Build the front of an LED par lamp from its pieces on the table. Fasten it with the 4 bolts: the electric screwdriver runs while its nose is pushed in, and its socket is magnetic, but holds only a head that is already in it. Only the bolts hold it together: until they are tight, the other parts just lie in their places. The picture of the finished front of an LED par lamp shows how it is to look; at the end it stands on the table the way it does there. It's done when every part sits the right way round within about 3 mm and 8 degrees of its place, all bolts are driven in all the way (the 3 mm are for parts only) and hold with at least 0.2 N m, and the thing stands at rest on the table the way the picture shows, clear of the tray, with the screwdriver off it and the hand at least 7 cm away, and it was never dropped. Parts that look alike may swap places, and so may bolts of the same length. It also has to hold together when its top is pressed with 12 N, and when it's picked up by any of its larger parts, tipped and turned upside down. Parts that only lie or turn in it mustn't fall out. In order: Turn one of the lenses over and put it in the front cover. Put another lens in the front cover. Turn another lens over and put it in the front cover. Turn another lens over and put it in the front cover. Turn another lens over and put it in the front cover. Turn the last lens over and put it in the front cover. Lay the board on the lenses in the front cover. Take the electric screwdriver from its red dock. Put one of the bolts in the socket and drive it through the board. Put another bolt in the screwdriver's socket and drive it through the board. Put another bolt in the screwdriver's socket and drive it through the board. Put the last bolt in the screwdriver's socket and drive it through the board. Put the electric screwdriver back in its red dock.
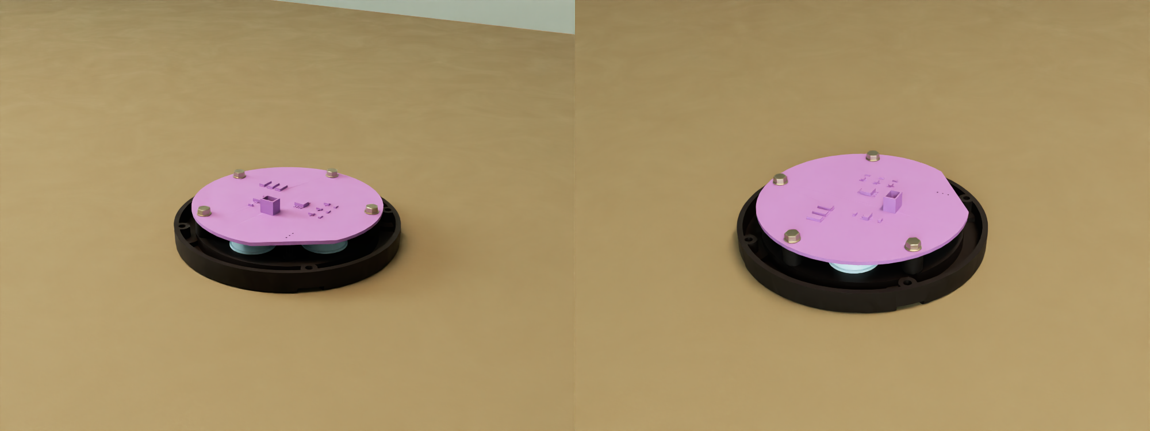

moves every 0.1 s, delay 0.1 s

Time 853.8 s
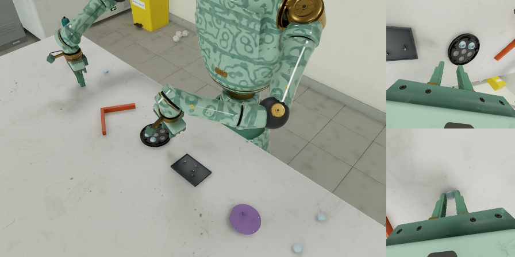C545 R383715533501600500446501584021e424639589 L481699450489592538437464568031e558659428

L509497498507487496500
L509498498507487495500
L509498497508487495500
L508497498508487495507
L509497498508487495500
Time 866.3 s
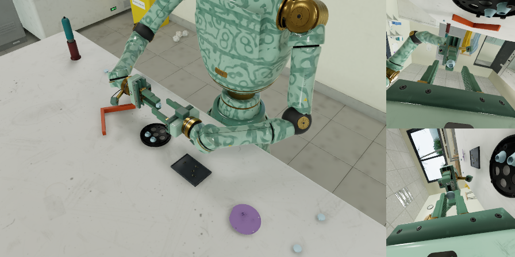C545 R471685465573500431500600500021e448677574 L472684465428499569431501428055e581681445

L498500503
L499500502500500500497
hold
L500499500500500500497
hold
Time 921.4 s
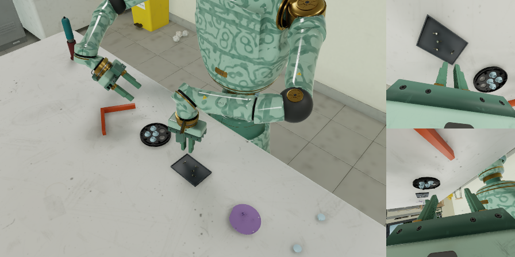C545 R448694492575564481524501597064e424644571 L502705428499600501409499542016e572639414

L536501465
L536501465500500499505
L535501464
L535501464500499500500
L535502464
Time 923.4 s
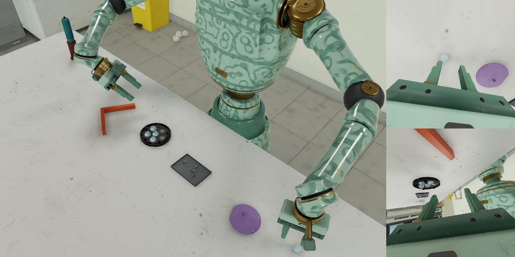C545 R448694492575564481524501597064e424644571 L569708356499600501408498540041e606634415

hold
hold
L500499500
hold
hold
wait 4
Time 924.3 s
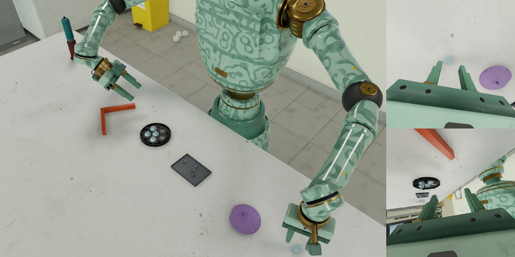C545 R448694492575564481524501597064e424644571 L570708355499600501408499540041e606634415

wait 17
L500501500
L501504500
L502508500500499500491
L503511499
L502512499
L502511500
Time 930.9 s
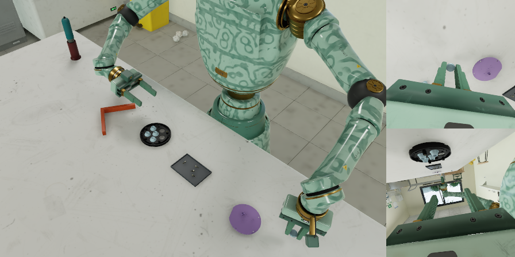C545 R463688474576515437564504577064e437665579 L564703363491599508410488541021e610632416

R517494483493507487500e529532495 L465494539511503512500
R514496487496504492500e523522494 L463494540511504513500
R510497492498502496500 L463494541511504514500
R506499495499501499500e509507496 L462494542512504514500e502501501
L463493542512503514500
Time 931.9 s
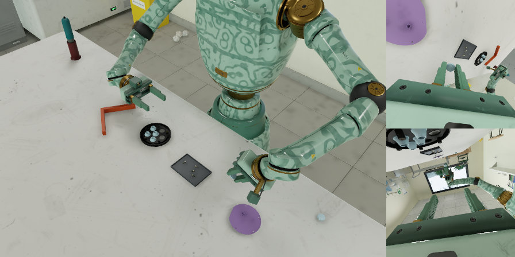C545 R470686468572500431569500572064e447676576 L526696405452574546434434536021e612637417

L462493541510503515500
L462493541510502515500
L463492540510502515500
L464492540509502515500e487518503
L464492541509502515500
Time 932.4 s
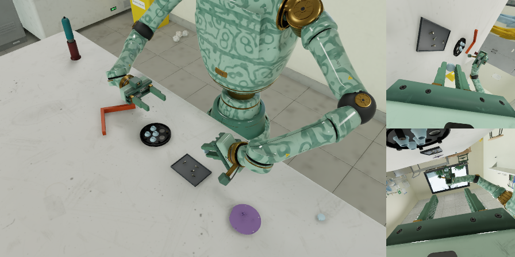C545 R470686468572500431569500572064e447676576 L505691429437547561458413524021e606646419

L464492541509501515500
L464491540509501515500
L465491540509501515500
L465492539509501515500e478539522
L466492538509500515500e476543529
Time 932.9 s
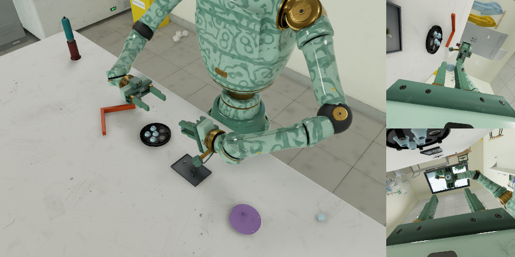C545 R470686468572500431569500572064e447676576 L488687448430521568481402510021e596662425

L468493537508500513500
L471494533507500511500
L476495526505500509500
L483496519504499506500e485516517
L490497512e491512513
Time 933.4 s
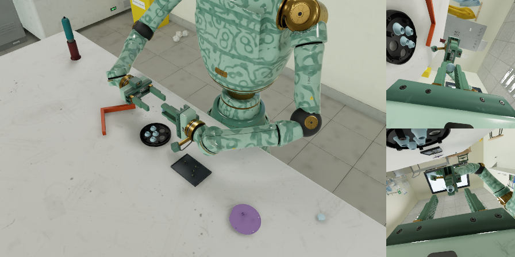C545 R470686468572500431569500572064e447676576 L474684464428499569500400498021e584675437

L495499506
R500499500 L498499503
hold
hold
L500500500
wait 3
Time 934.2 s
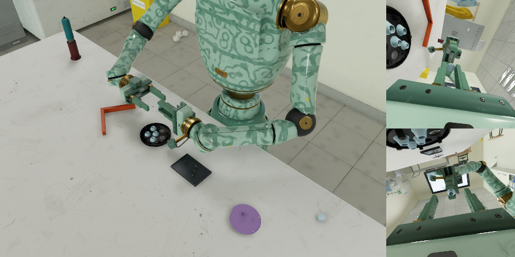C545 R470686468572500431569500572064e447676576 L473684465428499569500400498021e583677439

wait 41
R501499500500500500497
R502499499
R503499498500500500497
R505498497
R506498495500500500497
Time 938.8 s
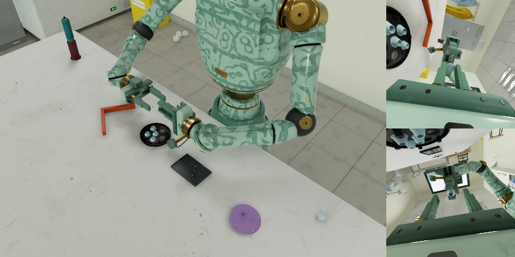C545 R471685467572500431569500572058e447676575 L473684465428499569500400498021e583677439

R506499494
R505499495500500500497
R504499497
R503500498500500500497
hold
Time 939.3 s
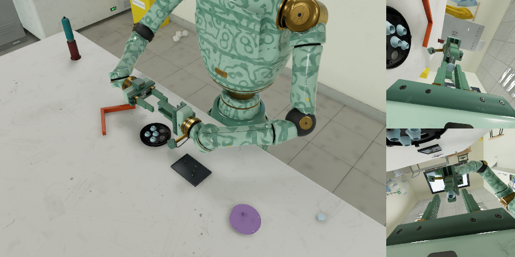C545 R473685465572500431569500572049e448677573 L473684465428499569500400498021e583677439

R501500500500500500497
hold
R500499501500500500497
hold
R500500500500500500497
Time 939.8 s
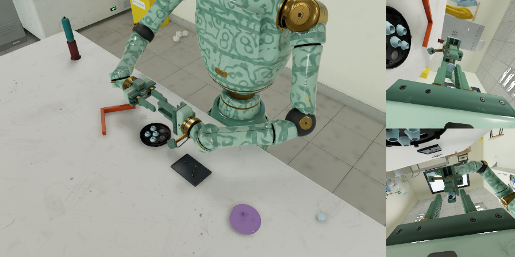C545 R473685465572500431569500572043e448677573 L473684465428499569500400498021e583677439

R500500500
R500499500500500500497
hold
R501500501500500500497
hold
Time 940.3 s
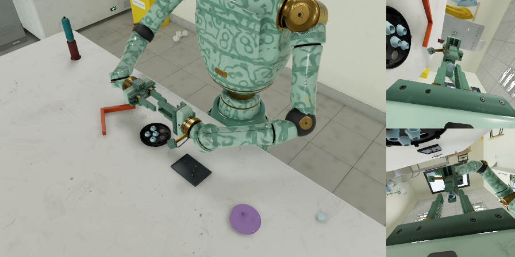C545 R473685465572500431569500572034e448677573 L473684465428499569500400498021e583677439

R500500500500500500497
R500499500
R500499500500500500497
hold
R500500501500500500497
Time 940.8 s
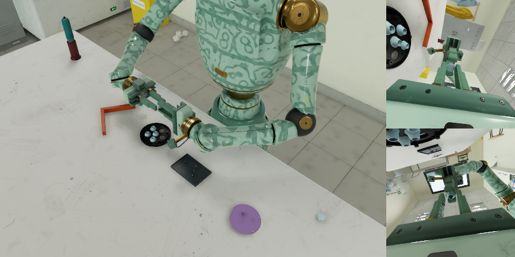C545 R473685465572500431569500572025e448677573 L473684465428499569500400498021e583677439

hold
R501499500500500500497
R501499500
R500499500500500500497
R500500500
hold
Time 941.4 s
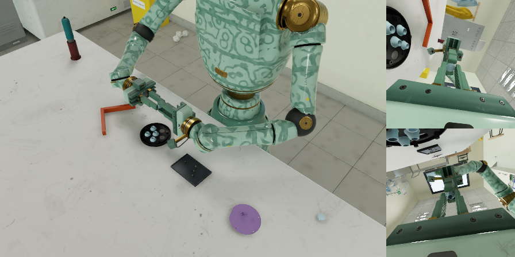C545 R473685465572500431569500572021e448677573 L473684465427499569500400498021e583677439

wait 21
L501499501500501500514
hold
hold
hold
hold
R500499501 L502500498
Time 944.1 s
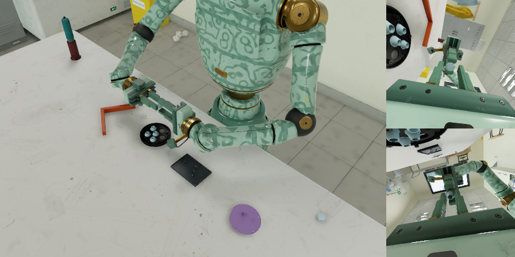C545 R473685465572500431569500572021e448677573 L473684465428499569500400498035e583677439

R499499502 L506500494
R498500503 L512500489
R497500504500500501500 L520500483
R496501504501500504500 L528501476e522499501
R497503503502500508500 L535502472e525501505
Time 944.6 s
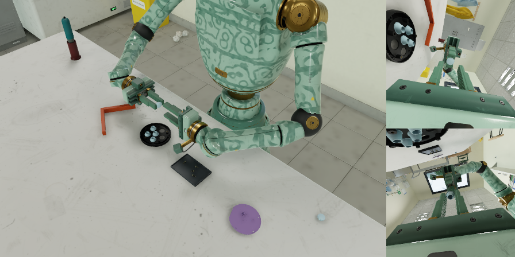C545 R472685466572502431569501572021e447676574 L481685457428499569500400498035e590676438

R498507502503499514500 L539504471e526502508
R500509501504498520500 L542505471e525502509
R502511499506497525500 L543506470e523502509
R502513498507496527500 L543506470e520499507
R502513498508494528500 L543507471500500499500e519497505
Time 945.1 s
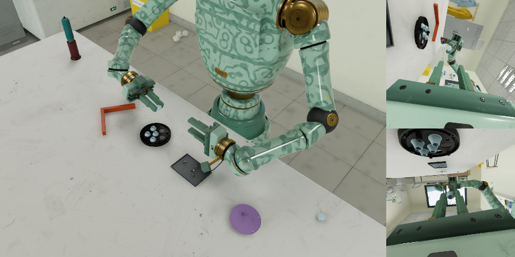C545 R472691466568535435562519576021e439668573 L503688441428499569500400499035e603676442

R502513498508493528500 L543507471499500498500e517496504
R501513498509492528500 L544508471497500495500e518492499
R501512499509491528500 L544509471495500490500
R501512499510489527500 L544510471492500485500
R500512499511488526500 L544512471489499480505
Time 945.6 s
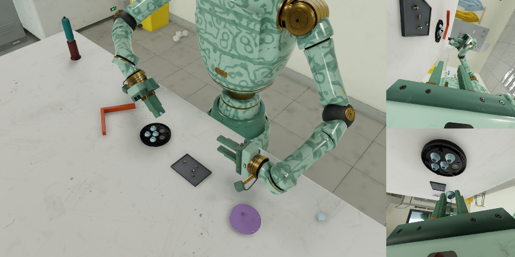C545 R472698465549574454535531588021e432658561 L526692425428515568486401506035e614669439

R500511500512488525500e499486463 L545513470487498477500
R500510501512487524500 L545512469486498475500
R500510500513486523500 L546512469486497475500
R499509500514486523500 L546512468485496475500
R499510501514487520500 L547512468485495475500
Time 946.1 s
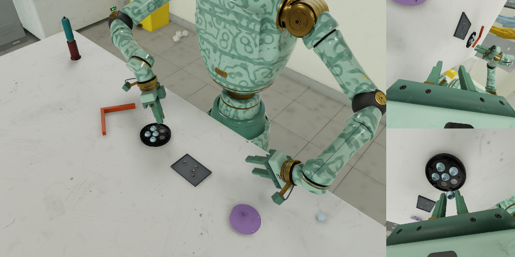C545 R472704465518597483501517599021e433650540 L550699409442560554444422528040e628650432

R500511501512489516500 L547510468485495475500
R500512500509492512500 L547510468484495475500e513472497
R500512500506494508500 L548510467483494476500
R500510501503497504500 L548509467483493477500
R500507501501499501500 L548508467482493477500
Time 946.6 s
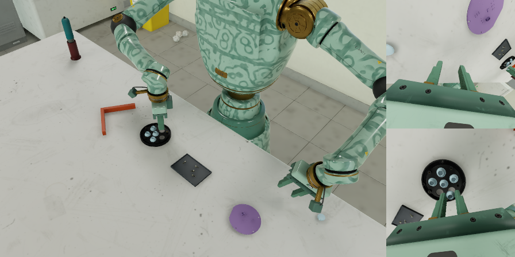C545 R471710465500600500485500599021e438647529 L575705391472592526415463537040e634634430

R500504501 L543507470483494480500
R500502500 L537505475486495483500
L528504481489496487500
L518502488492497491500
L509501494
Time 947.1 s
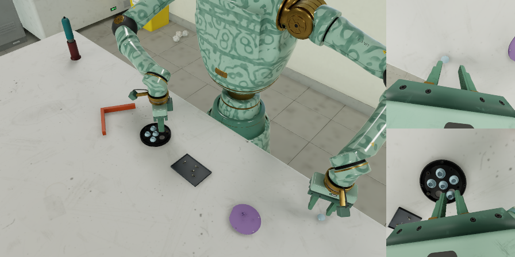C545 R471711465500600500485500599021e439648529 L592708379498600502406497533040e636626430

L503500498499499498500
hold
hold
hold
hold
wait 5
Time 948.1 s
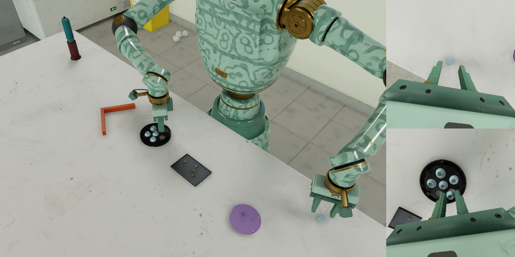C545 R471711465500600500485500599021e439648529 L592708378499600501405499533040e636627430

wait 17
R501500501
R501502501
R501505501
R501507502
R501507502
R501505502
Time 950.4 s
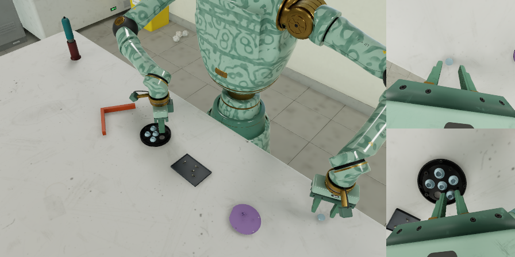C545 R472714465500600500485500599021e439650529 L592708378499600501405499533040e636627430

R501503501
hold
R500500500
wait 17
R499500500
hold
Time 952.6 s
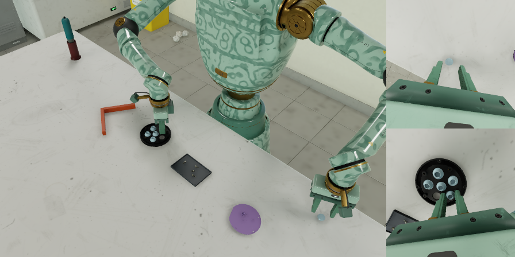C545 R472715465500600500485500599021e440650529 L592708378499600501405499533040e636627430

hold
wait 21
R500499500500500500503
hold
hold
R500497501
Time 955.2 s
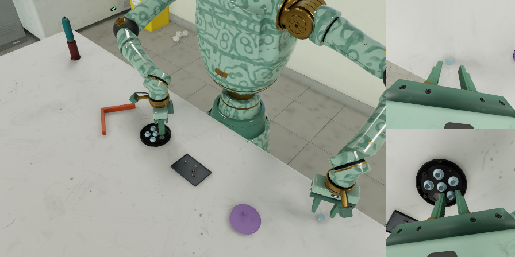C545 R472715465500600500485500599024e440650529 L592708378499600501405499533040e636627430

R500495501500500500497
R500493500
R501493500500500500497
R501495501500500500497
R500497501500500500497
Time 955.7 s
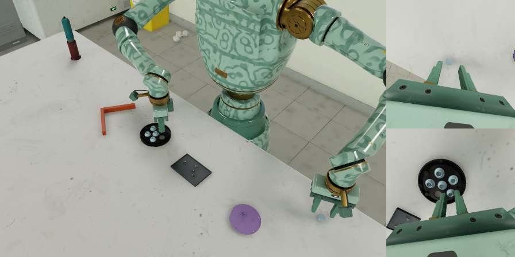C545 R472712465500600500485500599018e439649529 L592708378499600501405499533040e636627430

R499498501500500500497
hold
hold
R500500500500500500497
hold
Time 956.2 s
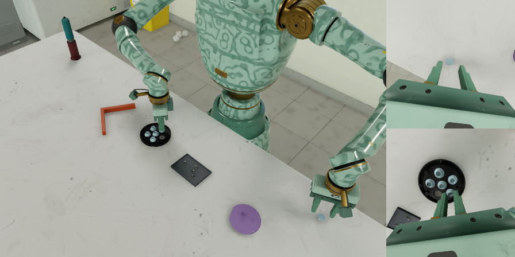C545 R472712465500600500485500599012e439648529 L592708378499600501405499533040e636627430

R501500500500500500497
hold
R500499501500500500497
hold
R500500500500500500497
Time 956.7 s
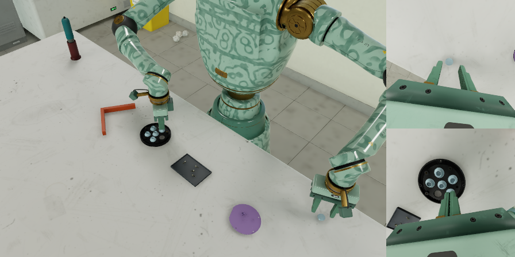C545 R472712466501600500485500599001e439648529 L592708378499600501405499533040e636627430

R500501500
R500502501
R500502501
R500502501
hold
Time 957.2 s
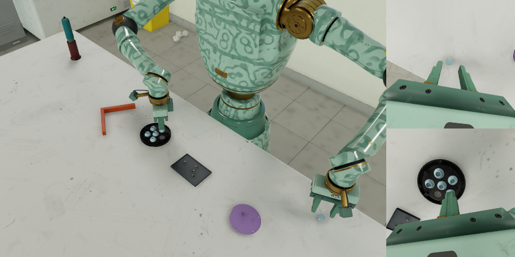C545 R472713466500600500485500599000e439649529 L592708378499600501405499533040e636627430

R501501500
hold
hold
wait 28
R500499501 L501502500
R500497501 L501505500499500500492
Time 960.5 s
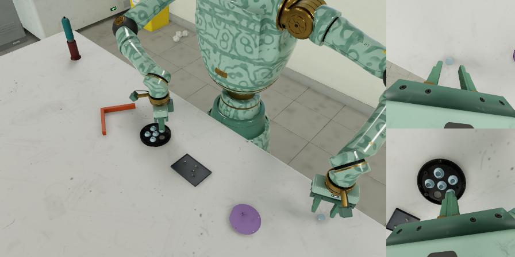C545 R472713466501600500485500599000e439649529 L592708378499600501405499533040e636627430

R500494500 L502509500
R500491500 L502512500
R499487501 L502512500
R498484502500501499514 L501510500
R495484506499503495509 L501507500
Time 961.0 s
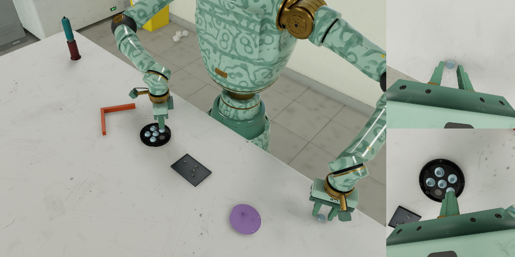C545 R472708466501600500485500599000e437646529 L593713378499600501405499533032e635632431

R491485511498504490522 L500504500
R488488513498505488500
R488492514499505487500 L500500501500500500482
R490495513499505487500
R490495513498505488515
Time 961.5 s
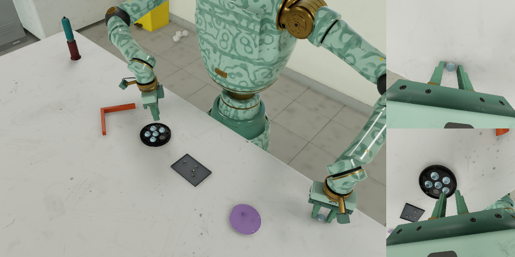C545 R466702472521598495495506600022e430646542 L593715378499600501406499533021e635634431

R488494514499506488500
R487494515499506487500
R487494514499506486500
R488495515499505485514 L500499500500500500490
R488494515500505486500
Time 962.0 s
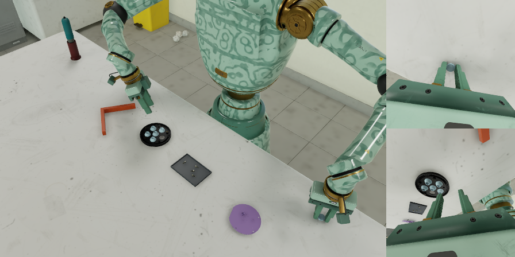C545 R460700479541591490506508599050e426647557 L593715378499600501406499533021e635634431

R488494515500505486500
R487494515500505486500
R487495515501505486510
R486493516501505485500
R485493518501505483503
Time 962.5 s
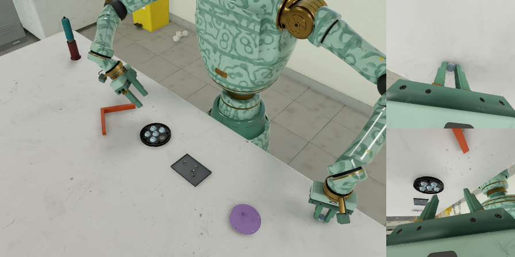C545 R454697487562577485517505598061e425647568 L593715378499600501406499533021e635634431

R486493515500505485500
R491495511500503490500
R496497505501501495500
hold
hold
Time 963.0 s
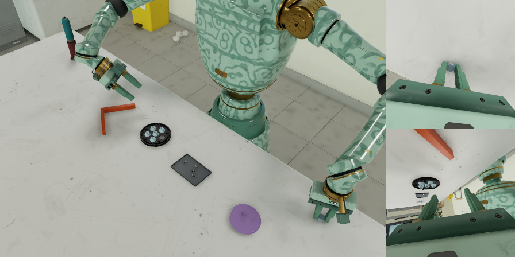C545 R448694493575564482524500597064e425647572 L593715378499600501406499533021e635634431

hold
hold
hold
hold
hold
R500499501
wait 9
R502499498499502499500 L500498500
R504498496497504497500 L500496500
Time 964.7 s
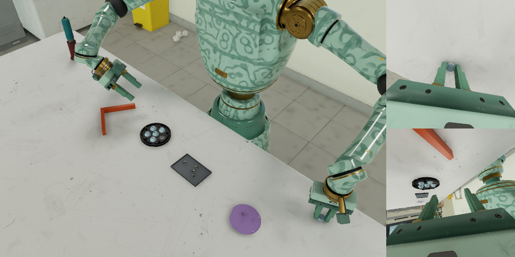C545 R449694492575564481525500597064e425647572 L593715378499600501406499533021e635634431

R508497491495508494500 L500492500
R513496486493511490500e508514510 L500488501
R517493481490515486500 L499483502501500501500
R521491478489518482500 L497480503501501502500
R521489476488518480500 L491481508503503504500
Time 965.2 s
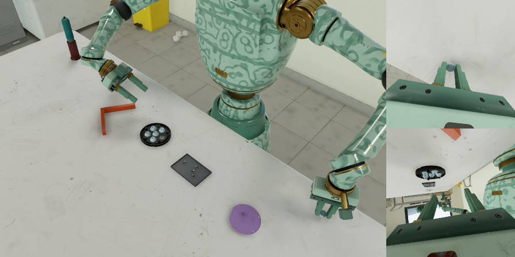C545 R456691484579543456546506588064e429655578 L593708378498600501406498533021e636626430

R521489476487517478500 L483484513507504507500
R521490476488515479500e526534504 L473488519510506512500
R520491478490512481500e532538499 L464492526513508516500
R518492481492508485500e531534495 L458494531514510519500
R515495485495505489500e527527493 L454494533515511521500
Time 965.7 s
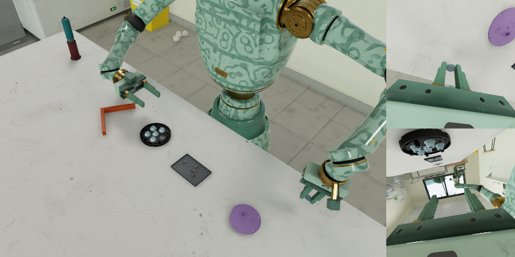C545 R467686472574506433567502574064e443672578 L578702390477595521414470542021e636628430

R511497489497503494500 L453493534515510522500
R507499494e512510495 L453492534514510523500
R503499497 L453492534513509524500
L453491533513508525500
L454491533514506524500e484538507
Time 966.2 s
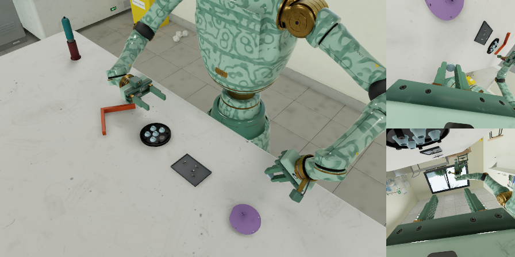C545 R470686468572500431569500572064e448677576 L553698407448570549443429542021e631645432

L454490534514505523500
L454489533515503522500
L455489532516501521500
L456490531517500520500
L458490531516500518500
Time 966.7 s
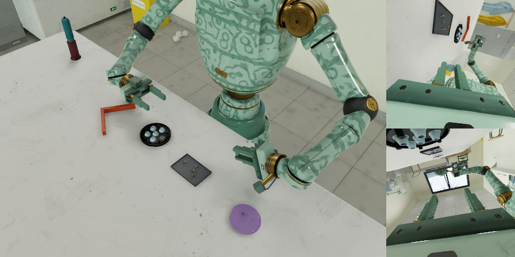C545 R470686468572500431569500572064e448677576 L530692424431529566478404519021e619664437

L459490531514500516500
L459491530512500513500
L459492530509500509500
L459493530506499506500
L459494530503499503500
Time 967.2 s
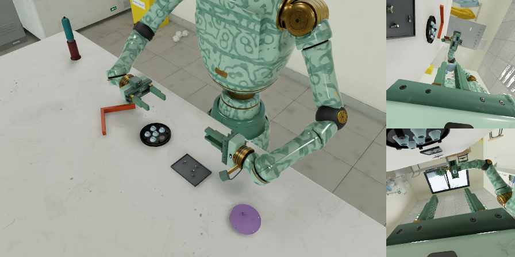C545 R470686468572500431569500572064e448677576 L508688440428500569499400499021e605678444

L459494530e473515513
L459495530500500500500
L459496530
L460497529
L461497527
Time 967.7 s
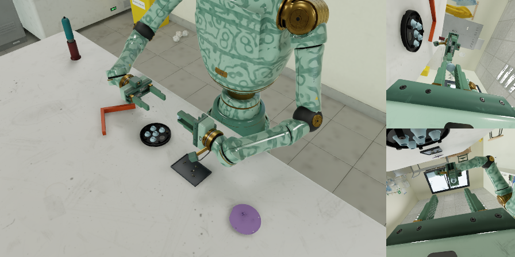C545 R470686468572500431569500572064e448677576 L486685457428498570501400498021e589684450

L468497523
L475498518
L484499512
L492500507
L497500503
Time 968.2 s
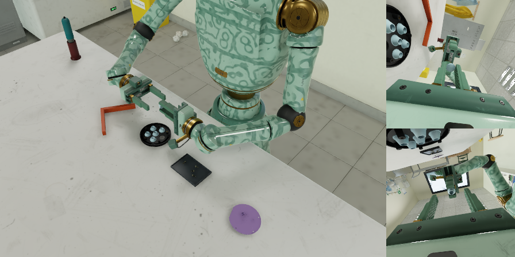C545 R470686468572500431569500572064e448677576 L474684465428498569500400498021e580686453

hold
hold
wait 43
R501500500500500500497
R501499500
R502498499
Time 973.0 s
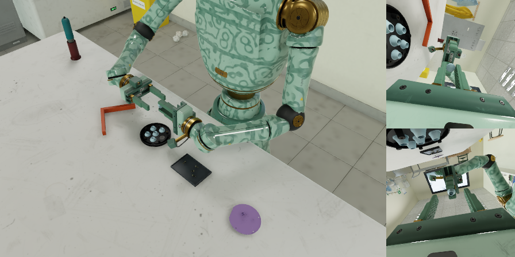C545 R470686468572500431569500572061e448677576 L473684466428499569500400498021e580686453

R504497497500500500497
R507497495
R508498494500500500497
R507498495
R505498496500500500497
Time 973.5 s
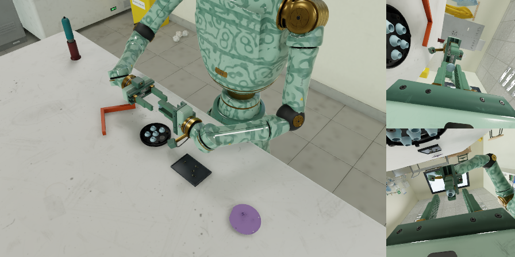C545 R473685466572500431569500572055e449677574 L473684466428499569500400498021e580686453

R503499498
R502500499500500500497
hold
R500500500500500500497
hold
